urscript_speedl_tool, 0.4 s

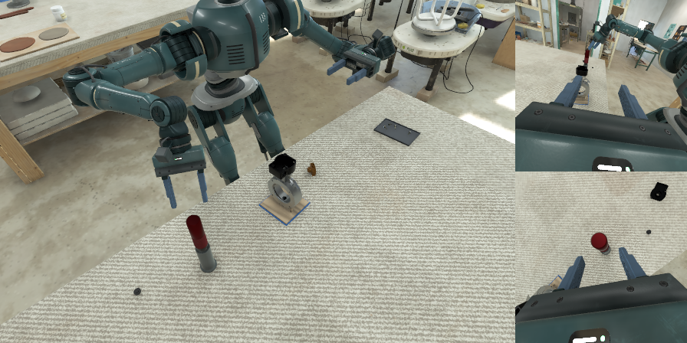R -192 581 464, 10 87 -49, -98 0 -21, 63. L 228 520 883, -78 9 -62, -62 0 78, 68. Base. Camera 836, -4 73 69, 100 5 0

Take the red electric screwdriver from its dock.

speedl(in_tool([0.000, -0.001, 0.131, -0.03, -0.01, 0.05]), a=5) # right
rq_move(110) # right
speedl(in_tool([0.000, 0.000, 0.000, 0.00, 0.00, 0.00]), a=5) # left
rq_move(98) # left
set_base([0.000, 0.000, 0.000])
